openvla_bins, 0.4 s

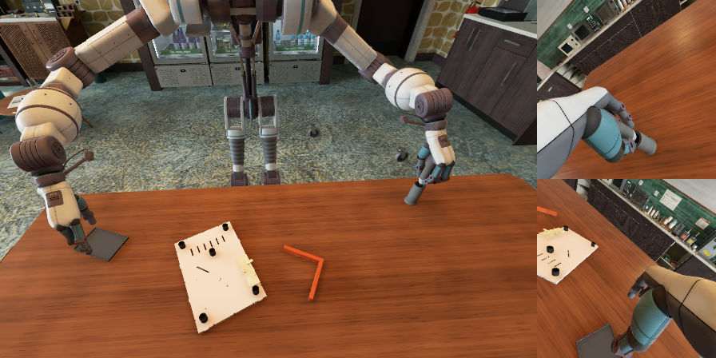R -527 162 708, 3 73 68, 39 62 -68, 60, tips 21 3 153, 22 113 154, 8 54 93. L 563 -11 866, 6 68 73, -31 -68 66, 18, tips 22 -37 153, 35 -76 155, 7 -73 153. Base. Camera 1487, -2 -73 -68

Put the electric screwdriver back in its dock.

128 128 128 128 128 128 129 128 128 128 128 128 128 128 128 128 128 132 131 128 128 128 7 128 128 128 128 128 128 128 128 128 128 128 128
